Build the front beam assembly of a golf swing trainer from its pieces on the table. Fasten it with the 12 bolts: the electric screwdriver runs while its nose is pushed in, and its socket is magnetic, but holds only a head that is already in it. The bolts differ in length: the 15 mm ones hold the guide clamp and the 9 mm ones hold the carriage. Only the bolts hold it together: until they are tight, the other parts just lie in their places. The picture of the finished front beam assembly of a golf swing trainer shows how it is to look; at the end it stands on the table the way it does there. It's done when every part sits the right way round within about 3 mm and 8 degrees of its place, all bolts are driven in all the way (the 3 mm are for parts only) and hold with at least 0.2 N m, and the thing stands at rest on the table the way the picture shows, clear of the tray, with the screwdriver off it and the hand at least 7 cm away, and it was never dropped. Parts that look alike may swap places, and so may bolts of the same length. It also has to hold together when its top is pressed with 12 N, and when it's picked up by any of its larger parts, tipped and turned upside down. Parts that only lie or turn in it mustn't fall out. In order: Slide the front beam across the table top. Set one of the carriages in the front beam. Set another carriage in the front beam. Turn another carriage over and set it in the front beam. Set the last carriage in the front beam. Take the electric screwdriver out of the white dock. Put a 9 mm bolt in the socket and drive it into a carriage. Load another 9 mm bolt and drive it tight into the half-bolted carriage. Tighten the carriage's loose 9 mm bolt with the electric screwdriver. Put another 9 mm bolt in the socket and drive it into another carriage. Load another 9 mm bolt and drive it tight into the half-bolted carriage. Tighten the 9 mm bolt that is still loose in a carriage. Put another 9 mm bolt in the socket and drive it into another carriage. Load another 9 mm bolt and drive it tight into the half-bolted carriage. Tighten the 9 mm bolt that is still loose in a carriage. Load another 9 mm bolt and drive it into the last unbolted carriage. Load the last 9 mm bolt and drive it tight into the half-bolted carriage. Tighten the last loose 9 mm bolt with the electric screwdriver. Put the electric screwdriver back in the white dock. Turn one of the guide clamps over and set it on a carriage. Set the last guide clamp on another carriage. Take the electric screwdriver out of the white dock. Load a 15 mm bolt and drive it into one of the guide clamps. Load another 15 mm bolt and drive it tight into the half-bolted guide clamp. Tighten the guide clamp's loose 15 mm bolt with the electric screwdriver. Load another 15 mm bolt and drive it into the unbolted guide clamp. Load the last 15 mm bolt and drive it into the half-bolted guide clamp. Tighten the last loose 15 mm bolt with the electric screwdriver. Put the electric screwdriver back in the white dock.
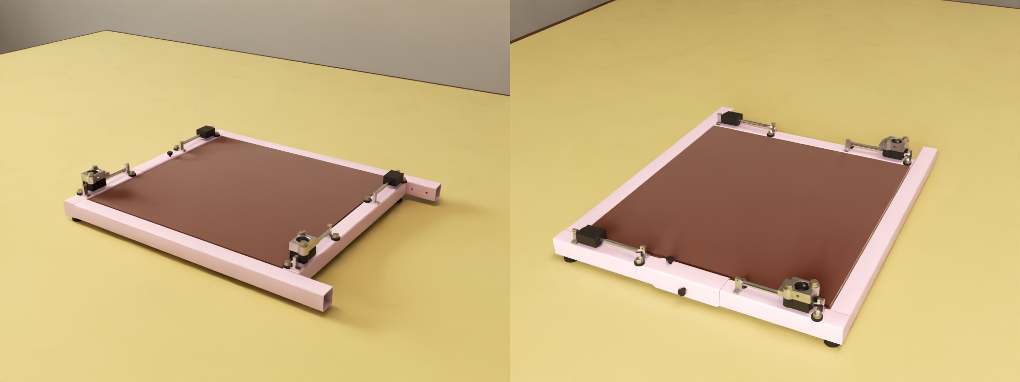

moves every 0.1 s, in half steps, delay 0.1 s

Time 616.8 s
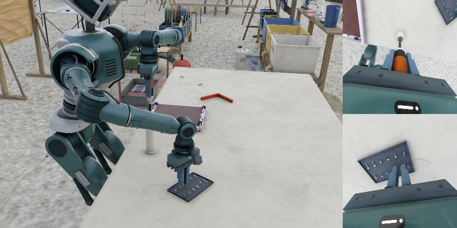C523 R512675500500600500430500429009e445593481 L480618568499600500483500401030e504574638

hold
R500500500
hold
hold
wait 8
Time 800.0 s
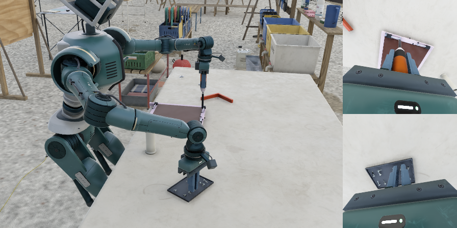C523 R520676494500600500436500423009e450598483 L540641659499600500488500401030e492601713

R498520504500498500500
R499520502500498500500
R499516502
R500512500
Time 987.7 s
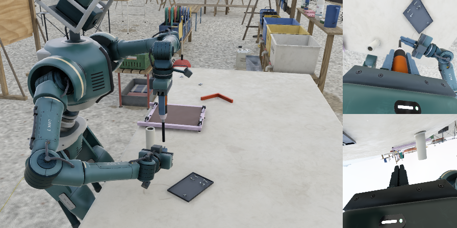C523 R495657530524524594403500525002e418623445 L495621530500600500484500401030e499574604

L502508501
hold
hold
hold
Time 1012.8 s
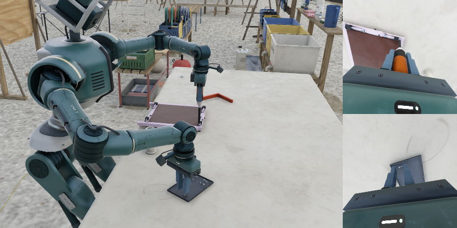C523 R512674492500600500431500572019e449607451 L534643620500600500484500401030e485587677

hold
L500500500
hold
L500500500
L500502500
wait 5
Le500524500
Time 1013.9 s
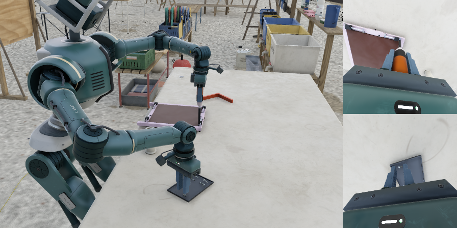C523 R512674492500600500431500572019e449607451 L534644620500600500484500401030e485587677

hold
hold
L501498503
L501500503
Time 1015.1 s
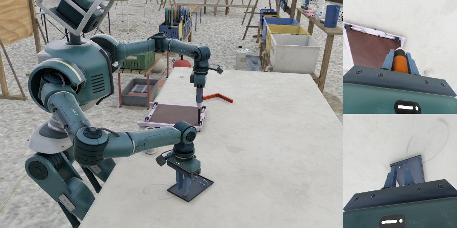C523 R512674492500600500431500572019e449609451 L534644620500600500484500401030e485590677

L504500502
L503500504
L498500504
hold
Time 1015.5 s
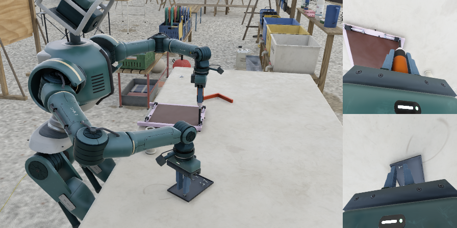C523 R512674492500600500431500572019e449609451 L534644620500600500484500401030e485591677

hold
hold
hold
hold
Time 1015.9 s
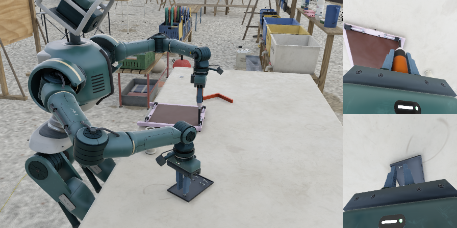C523 R512674492500600500431500572019e449609451 L534645620500600500484500401030e485591678

hold
Le502544496
hold
L498502499
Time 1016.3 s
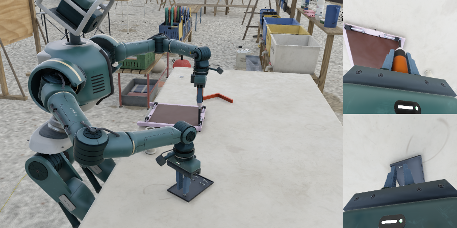C523 R512674492500600500431500572019e449611451 L534645620500600500484500401030e485597677

hold
L498502499
L499502502
hold
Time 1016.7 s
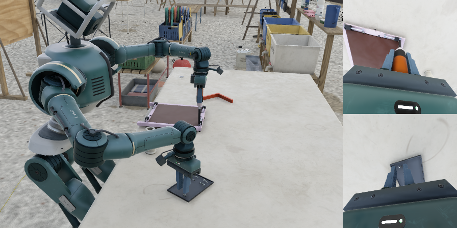C523 R512674492500600500431500572019e449610451 L534645620500600500484500401030e485596677

L498502499
hold
hold
L503502499
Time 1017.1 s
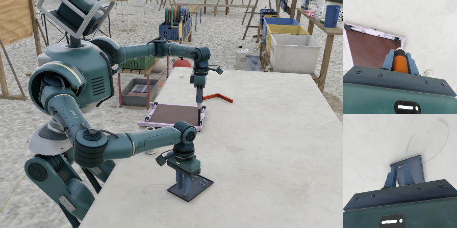C523 R512674492500600500431500572019e449610451 L534645620500600500484500401030e485596677

hold
hold
L502500501
L499500502
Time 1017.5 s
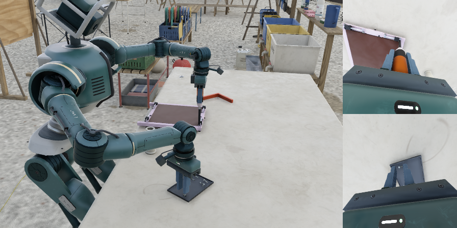C523 R512674492500600500431500572019e449610451 L534645620500600500484500401030e486596677

hold
L497500501
hold
L501502498
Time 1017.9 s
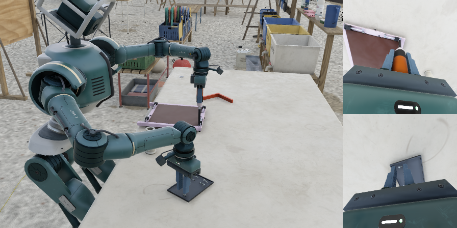C523 R512674492500600500430500572019e449610451 L534645620500600500484500401030e485596677

L504502497
hold
L503502499
hold
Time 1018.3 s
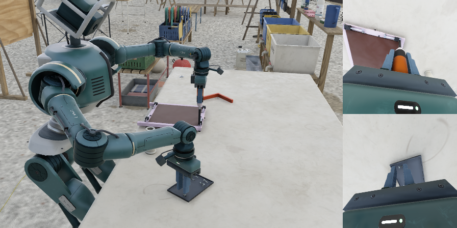C523 R512674492500600500431500572019e449610451 L534645620500600500484500401030e486596677

hold
Le500542496
hold
L499502502
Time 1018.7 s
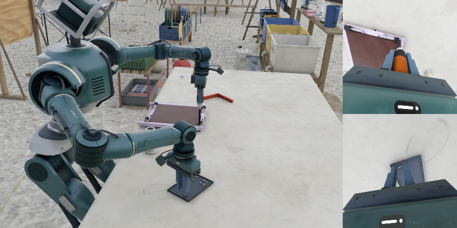C523 R512674492500600500431500572019e449610451 L534645620500600500484500401030e486602676

L495500502
L495500502
hold
hold
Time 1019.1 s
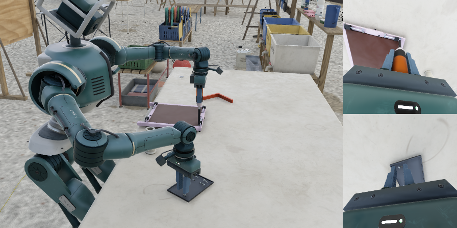C523 R512674492500600500431500572019e449610451 L533645620500600500484500401030e485602677

hold
hold
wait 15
L501500498
L503502499
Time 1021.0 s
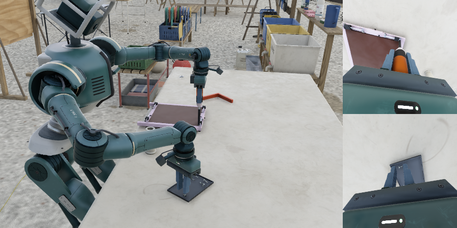C523 R512674492500600500431500572019e449610451 L533645620500600500484500401030e485602677

hold
L501502498
hold
hold
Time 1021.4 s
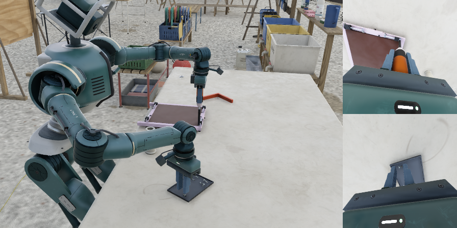C523 R512674492500600500431500572019e449610451 L534645620499600501484501401030e486602676

L503502499
L502500501
hold
hold
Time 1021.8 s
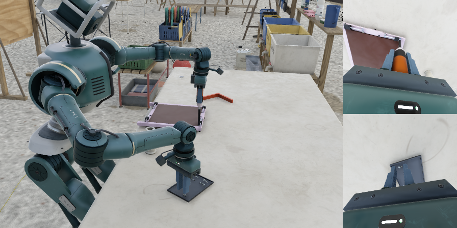C523 R512674492500600500431500572019e449610451 L534645620499600500484500401030e486602676

L500500500
L498502499
hold
L501500498
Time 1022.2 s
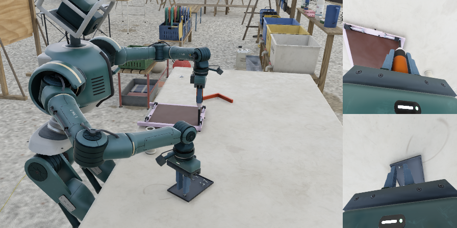C523 R512674492500600500431500572019e449610451 L533645620500600501484501401030e486602677

hold
L504502497
L503502499
L504500500
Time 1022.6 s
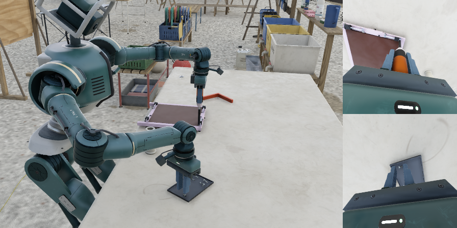C523 R512674492500600500431500572019e449610451 L534645620499600501484501401030e486602676

L504500502
L501500503
L499500502
L497500501
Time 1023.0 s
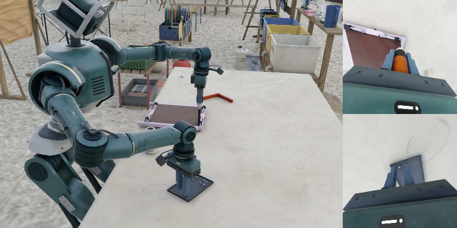C523 R512674492500600500431500572019e449610451 L534645620499600500484500401030e486602677

hold
L498502499
hold
L501502498
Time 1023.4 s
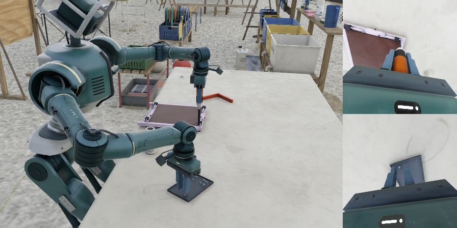C523 R512674492500600500431500572019e449610451 L533645620500600500484500401030e485602677

L504502497
L505502498
hold
hold
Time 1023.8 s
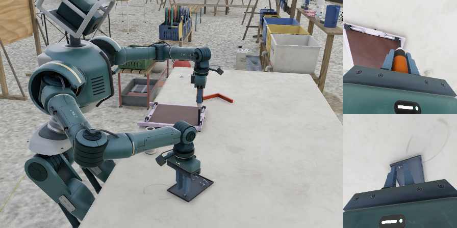C523 R512674492500600500431500572019e449610451 L534645620499600501484500401030e486602676

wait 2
Le500544491
hold
L499502502
L497500501
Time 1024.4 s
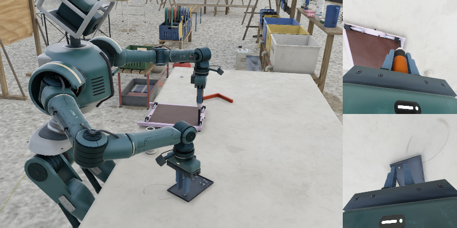C523 R512674492500600500430500572019e449610451 L534645620499600501484500401030e486607675

hold
hold
hold
hold
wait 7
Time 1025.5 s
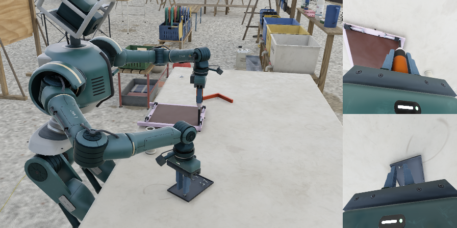C523 R512674492500600500431500572019e449610451 L533645620500600500484500401030e486607675

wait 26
L500506500
L500512500
L500514500
hold
L500510500
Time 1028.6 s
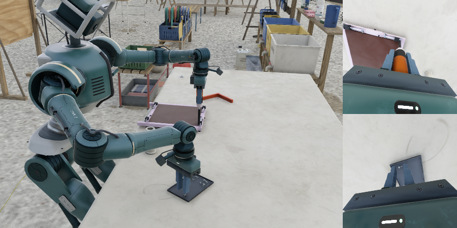C523 R512674492500600500431500572019e449610451 L533646620500600500484500401030e486607675

L500512500
hold
hold
L500512500
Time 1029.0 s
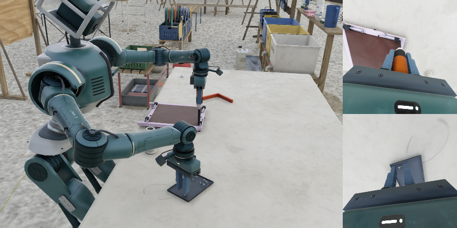C523 R512674492500600500431500572019e449610451 L533646620500600501484501401030e486608675

hold
L500512500
hold
L500514500
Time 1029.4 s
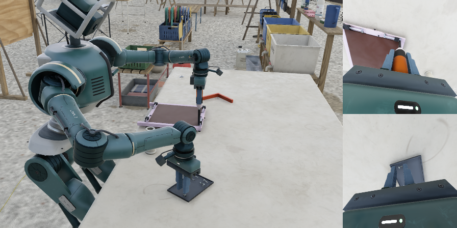C523 R512674492500600500431500572019e449610451 L533646620500600501484501401030e486608675

hold
hold
hold
hold
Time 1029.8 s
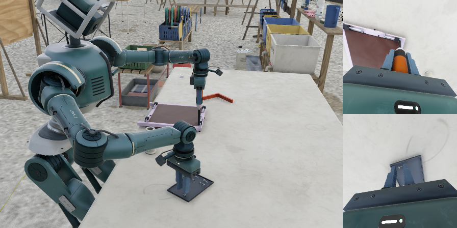C523 R512674492500600500431500572019e449610451 L533646620500600501484501401030e485608675

hold
hold
L500514500
hold
